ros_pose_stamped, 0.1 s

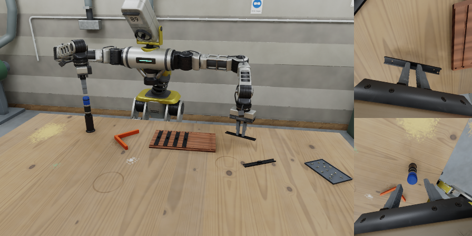R 422 -205 228, 0 0 -100, -80 -60 0, 56. L 332 565 50, 0 1 -100, -30 -95 -1, 17. Base. Camera 1497 563 623, -88 -24 -40, -26 96 1
right_pose: {position: {x: 0.4220, y: -0.2049, z: 0.2276}, orientation: {x: -0.895, y: 0.447, z: 0.000, w: 0.002}}
right_gripper: {position: 0.0558}
left_pose: {position: {x: 0.3319, y: 0.5650, z: 0.0498}, orientation: {x: -0.988, y: 0.152, z: 0.000, w: 0.003}}
left_gripper: {position: 0.0168}
base: {forward: 0.0000, left: 0.0000, turn_left: 0.000}

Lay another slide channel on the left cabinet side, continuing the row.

right_pose: {position: {x: 0.4219, y: -0.2050, z: 0.2276}, orientation: {x: -0.895, y: 0.447, z: 0.001, w: 0.002}}
left_pose: {position: {x: 0.3423, y: 0.5266, z: 0.0534}, orientation: {x: -1.000, y: -0.026, z: 0.002, w: 0.002}}
left_gripper: {position: 0.0000}
base: {forward: 0.0000, left: 0.0001, turn_left: 0.000}
